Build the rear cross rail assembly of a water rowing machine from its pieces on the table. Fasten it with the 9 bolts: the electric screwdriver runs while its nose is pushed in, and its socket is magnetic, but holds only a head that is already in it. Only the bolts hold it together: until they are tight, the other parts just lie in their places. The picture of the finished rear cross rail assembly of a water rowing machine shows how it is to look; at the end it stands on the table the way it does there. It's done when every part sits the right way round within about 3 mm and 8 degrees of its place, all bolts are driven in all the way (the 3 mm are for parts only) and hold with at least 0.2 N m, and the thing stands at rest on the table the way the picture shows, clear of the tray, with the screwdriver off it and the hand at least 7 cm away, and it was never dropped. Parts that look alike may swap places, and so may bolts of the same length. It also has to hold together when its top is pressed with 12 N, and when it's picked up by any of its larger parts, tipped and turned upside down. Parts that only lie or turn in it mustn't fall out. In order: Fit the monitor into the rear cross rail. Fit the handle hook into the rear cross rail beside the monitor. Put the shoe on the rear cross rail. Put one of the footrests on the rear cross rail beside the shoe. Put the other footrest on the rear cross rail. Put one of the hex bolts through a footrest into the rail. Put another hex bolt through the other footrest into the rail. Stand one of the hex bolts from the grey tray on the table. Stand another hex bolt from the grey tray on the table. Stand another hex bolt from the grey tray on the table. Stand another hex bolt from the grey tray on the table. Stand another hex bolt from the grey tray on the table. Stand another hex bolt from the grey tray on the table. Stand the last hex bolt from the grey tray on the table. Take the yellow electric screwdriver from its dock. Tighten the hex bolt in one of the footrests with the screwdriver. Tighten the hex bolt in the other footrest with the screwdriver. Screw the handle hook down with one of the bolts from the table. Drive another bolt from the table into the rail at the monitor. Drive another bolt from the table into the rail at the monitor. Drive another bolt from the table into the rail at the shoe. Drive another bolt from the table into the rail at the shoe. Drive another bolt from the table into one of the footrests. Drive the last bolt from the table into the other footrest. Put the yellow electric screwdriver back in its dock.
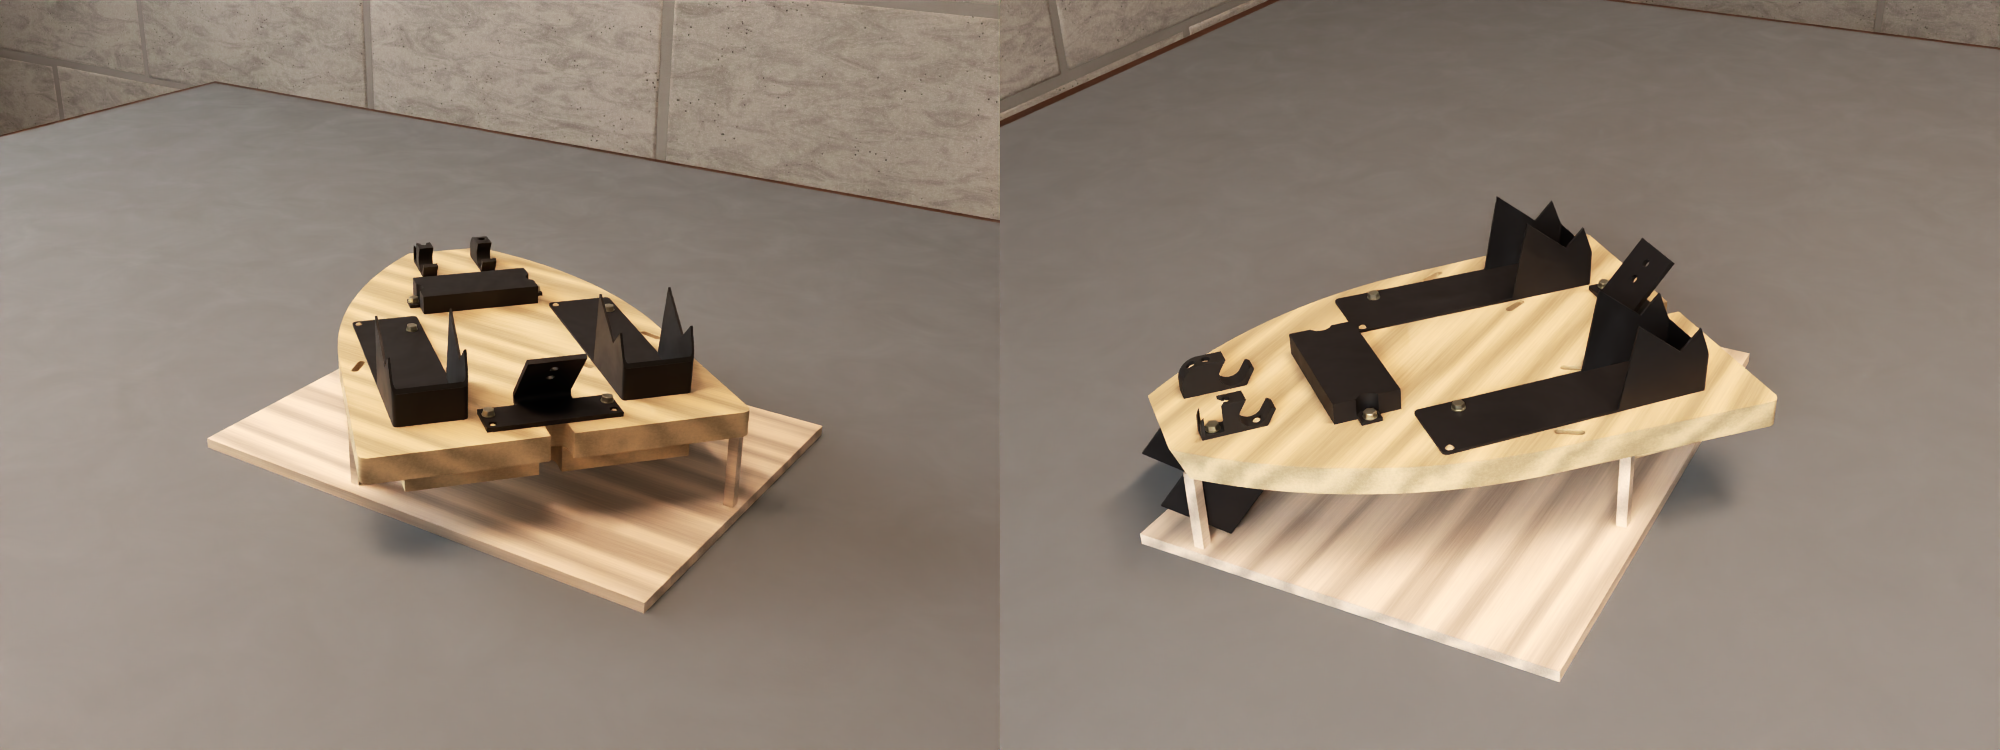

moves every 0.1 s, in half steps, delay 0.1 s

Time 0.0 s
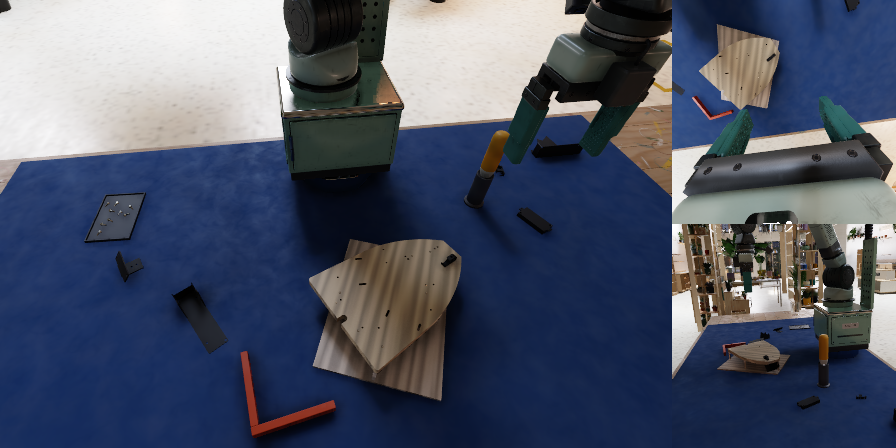C550 R567569336500600499599500516094e522483399

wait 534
R504498502503502500500
R512494509506506501500
R525508519513514500500
R542540531521526501500
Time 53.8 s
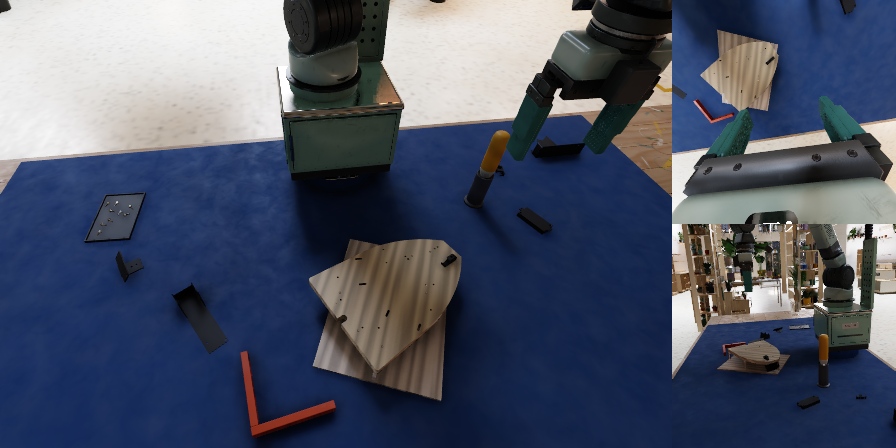C550 R570569338500600504599500511094e523484398

R555570541530532502500
R557584547531534501500
R554586546530532496496
R554584546528532493500
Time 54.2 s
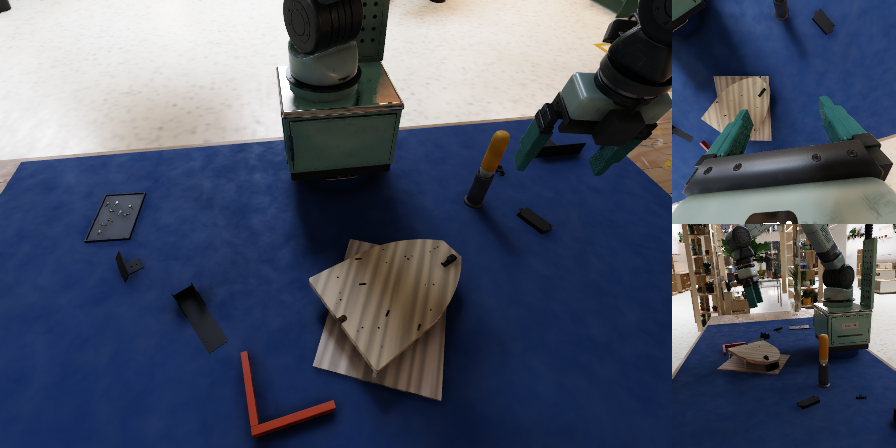C550 R581585347503597525599500487094e532493389

R556586548528532493500
R556584548528532491500
R553582548527532489500
R553580548527532489500
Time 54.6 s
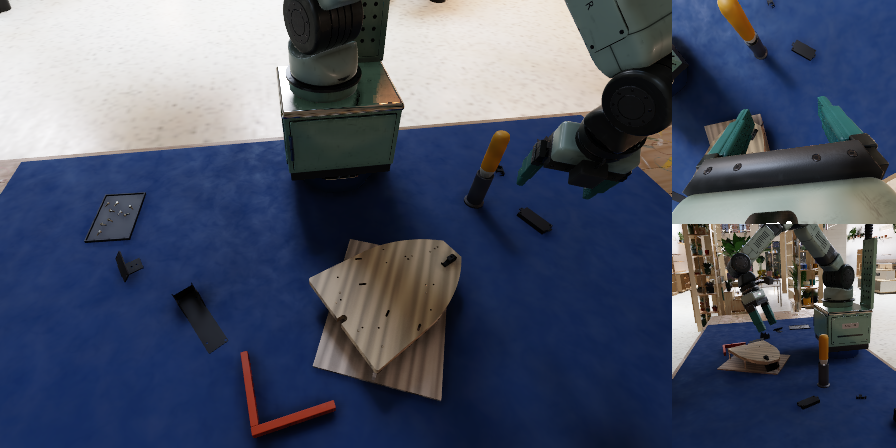C550 R593603358517589542593500464090e538503381

R551582549526532487497
R550582550526532485500
R551580552525532483500
R550578550521532481500
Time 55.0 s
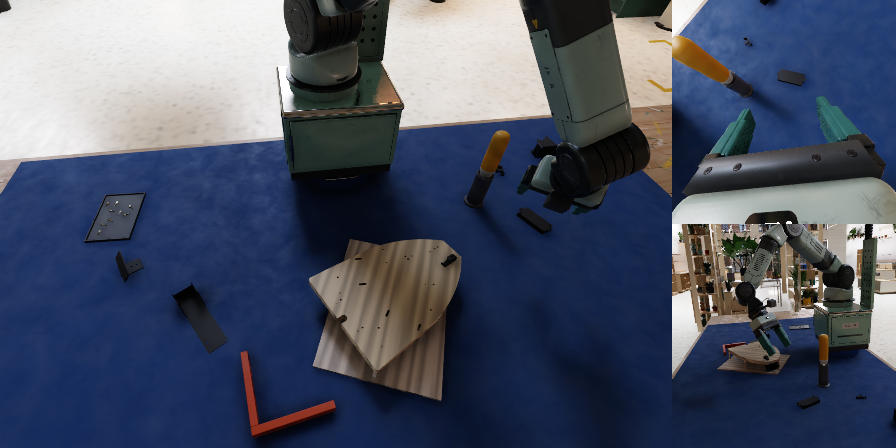C550 R604621369536577552582500443087e541514372

R548578551520532480500
R545578551520532480500
R543578548520532480497
R540580547517532479500
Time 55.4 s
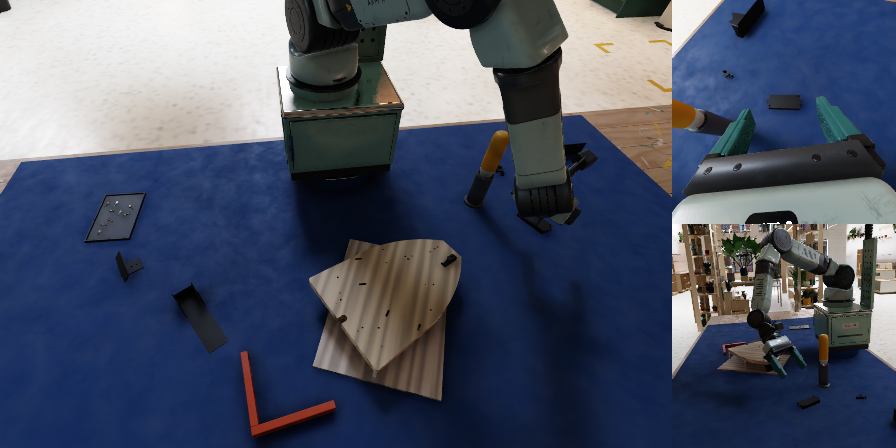C550 R615640381561561551564500423084e538532360

R534574540512526480507
R522564528507518487500
R512546516504510492500
R504520505e495530494
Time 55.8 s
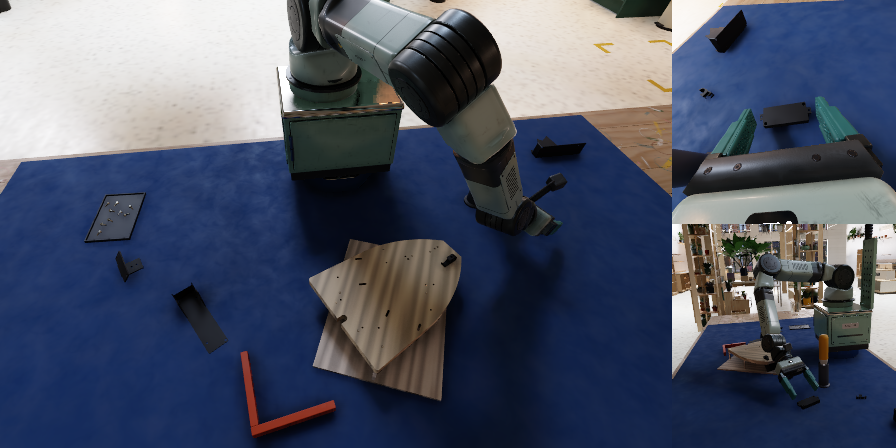C550 R619652387571553547555500417084e532553351

hold
hold
R500500500
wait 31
R500502500
R500514500502500499500
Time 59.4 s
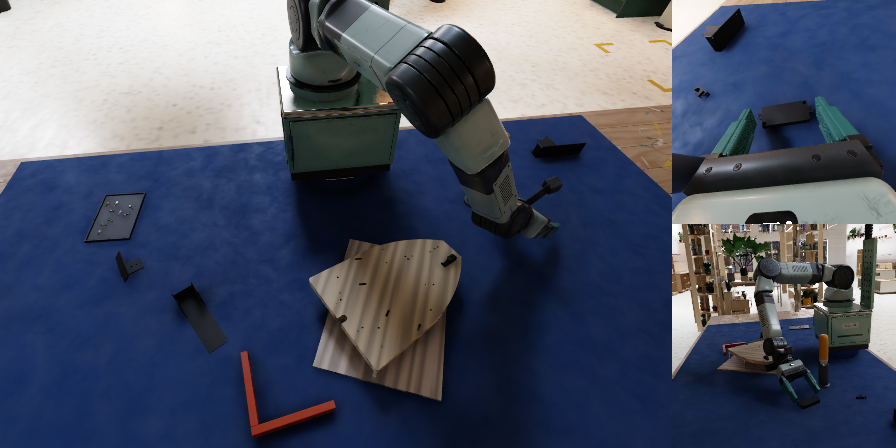C550 R619652387571552547555499417084e532554351

R498524501502500499460
R498518501502500499460
R500506500500500500460
R499500498500500500460
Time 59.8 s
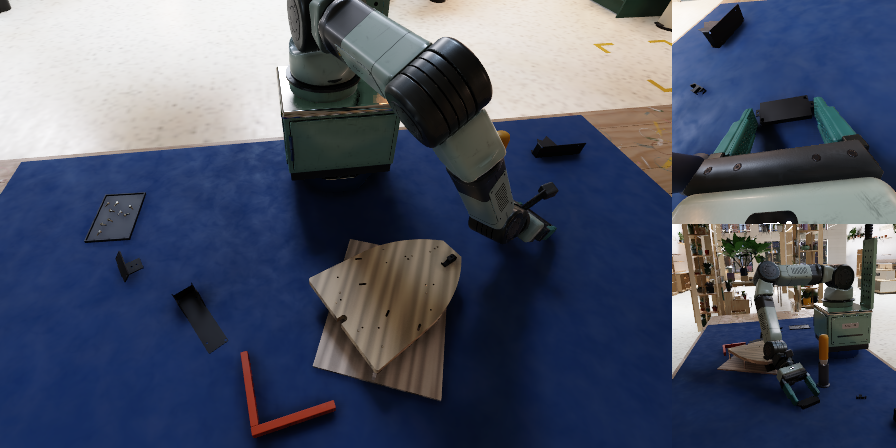C550 R619656387572551547555500417071e532558351

R499500498500500500490
R500500500500500500490
R500500500500500500490
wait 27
R500488497498500504500
R499472496495498509500
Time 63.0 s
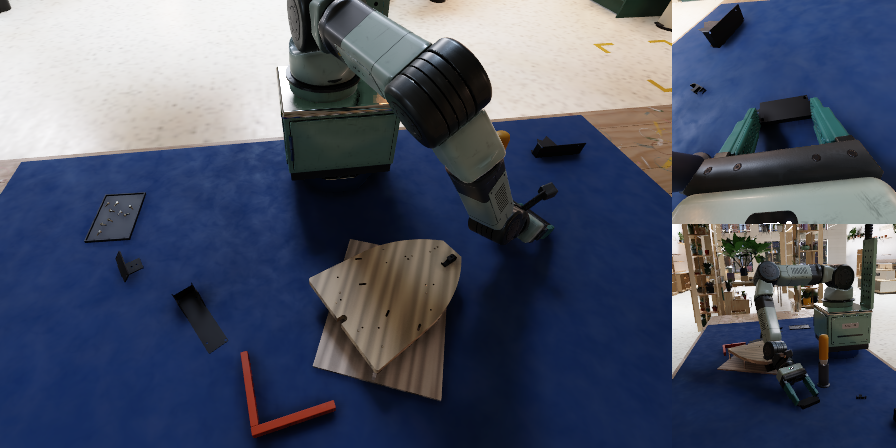C550 R619655387571552547555500417071e532556351

R498470491483492524500
R495480484471488541500
R494488477463486550500
R493490472460486552500
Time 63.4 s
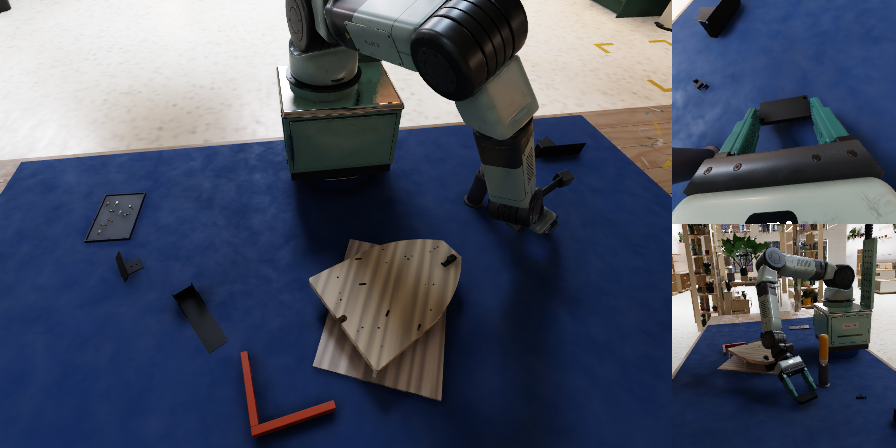C550 R618650384556571542560500420071e548534365

R494490469457484552500
R491492466456484550500
R491494466452484553500
R493492465451486551500
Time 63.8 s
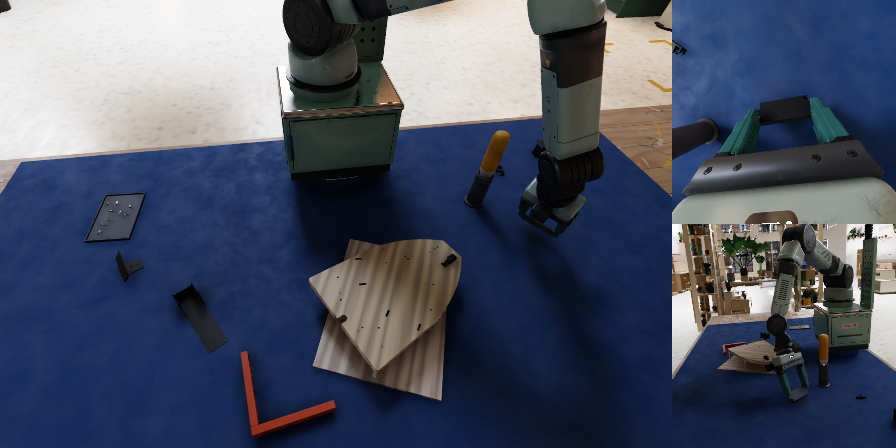C550 R616649377521596520569500427071e570525398

R492492463450486547500
R492492463447484546500
R492494463448484544500
R493498465449484542500
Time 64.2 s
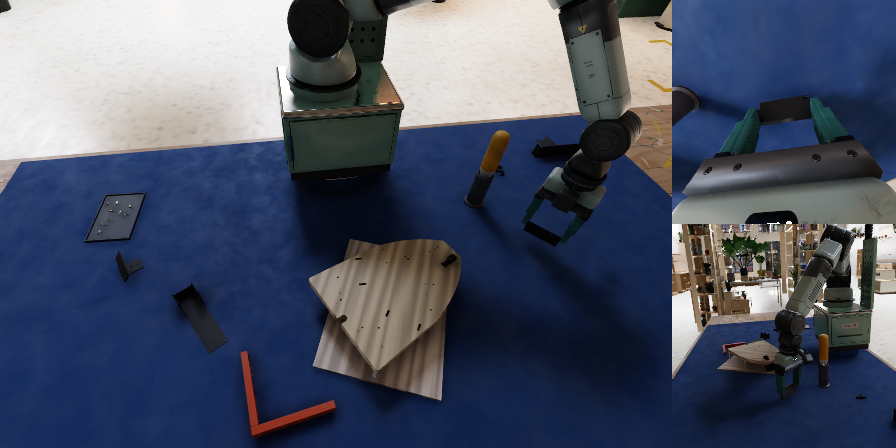C550 R615646369484597480577499436071e582536425

R495508471458488533500
R498520481472492522500
R498522491486496511500
R498516497
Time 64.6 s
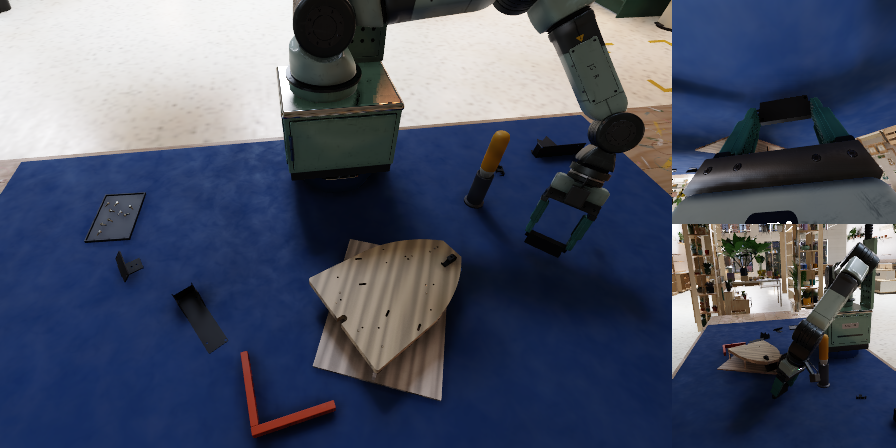C550 R614649365470586458581500441071e586550436

R499510498
R500508500
hold
hold
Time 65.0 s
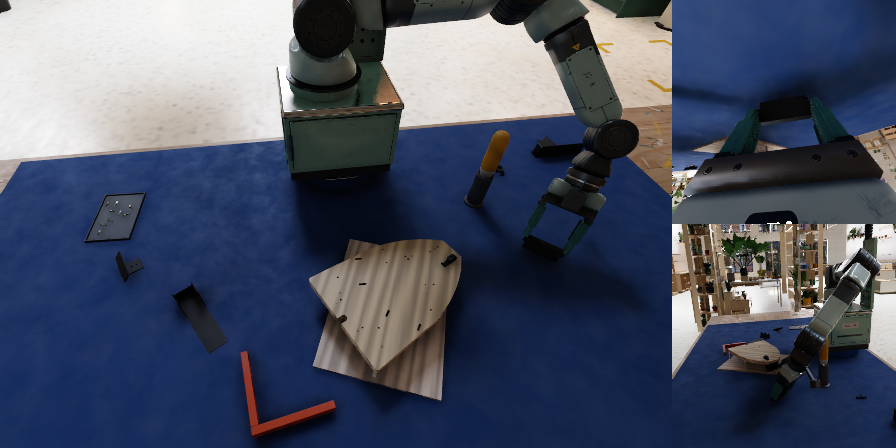C550 R614651364470586458581500441071e586551436

hold
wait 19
R498504501
R497510500
R497512500
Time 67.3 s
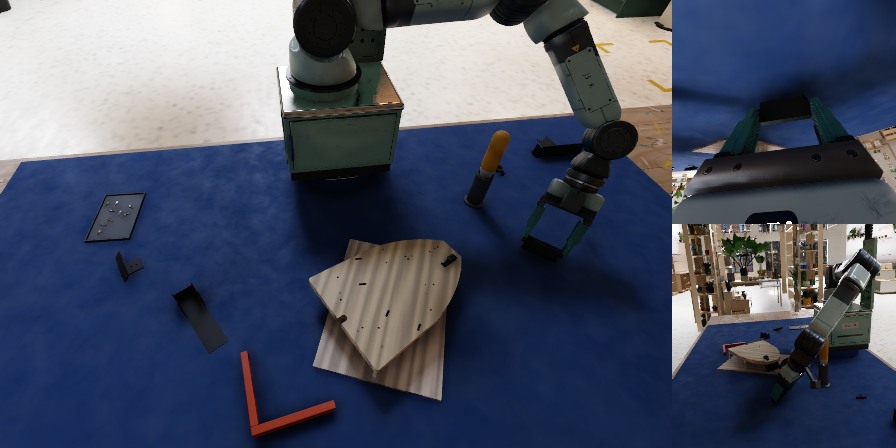C550 R614652364470586458581500441071e586552436

R500510500
R501506502
R500502500
hold
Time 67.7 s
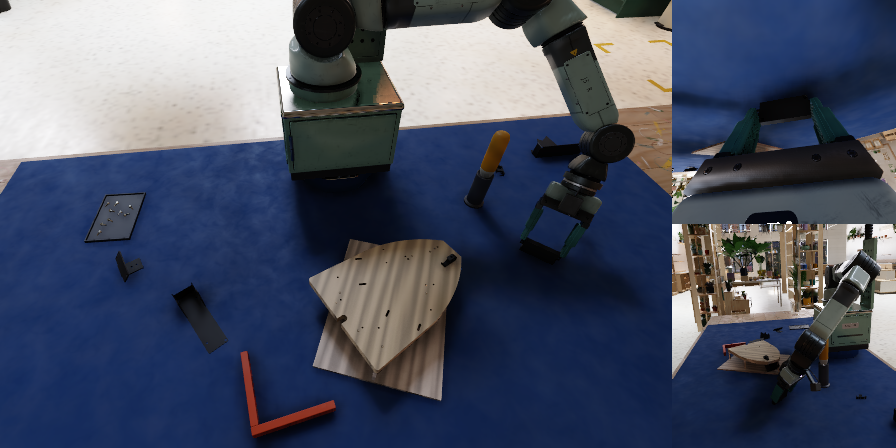C550 R614653365470586458581500441071e587553436

hold
hold
hold
R500502500500500500514
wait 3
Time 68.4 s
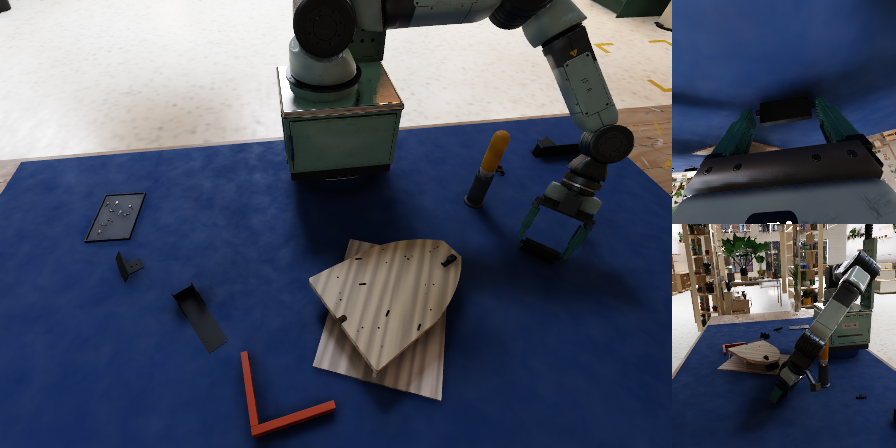C550 R614653365470586458581500441085e587553436

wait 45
R500498500
R500484500502500499500
R499464498503500498500
R498466497520500484500
R498482497542500469500
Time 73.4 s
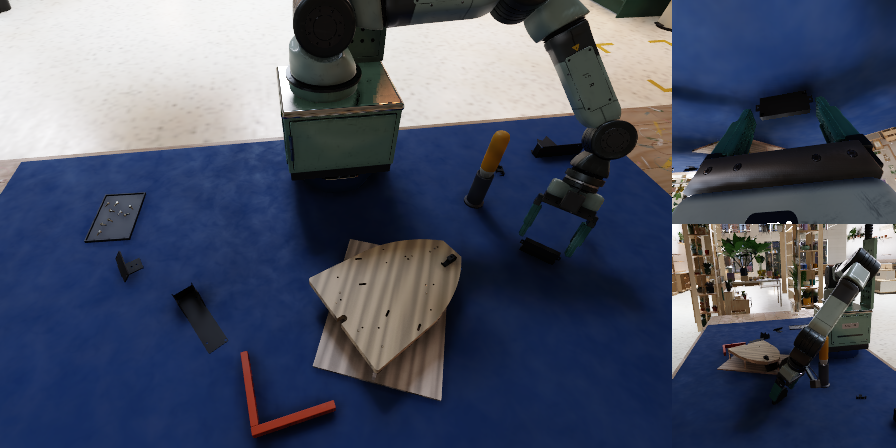C550 R614649365472587460581500442085e585545433

R496496495557500460500
R499502498562500456500
R500502497563502453500
R500502497563502453500
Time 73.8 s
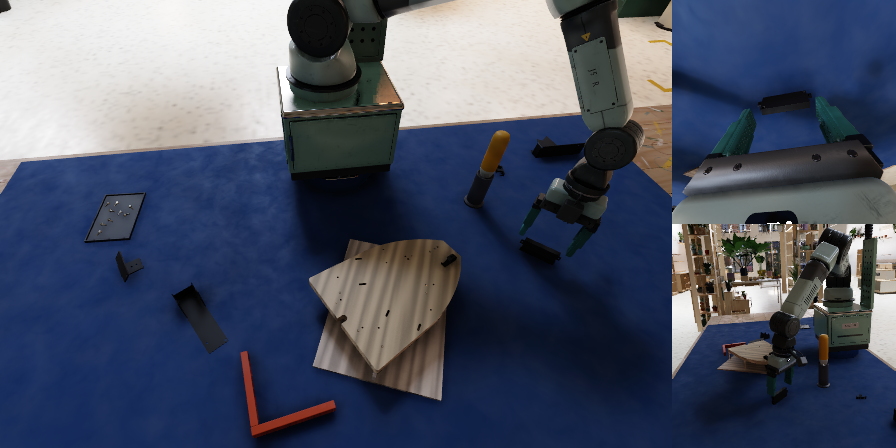C550 R613648364503600505581500441085e573529401

R499500496564500452500
R499500496564500452500
R495498494564500452500
R495496494564500452500
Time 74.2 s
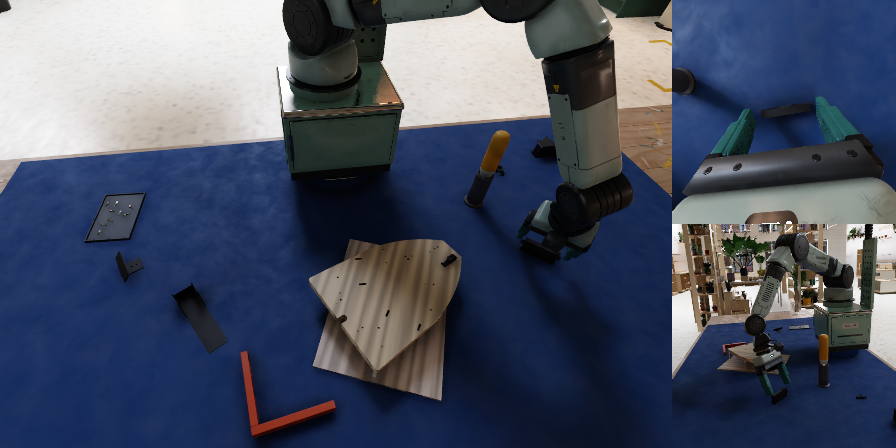C550 R612649363534582547581500441085e554537369

R497496492564500452500
R494500492564500455500
R491510492553500461500
R492518493539500472500
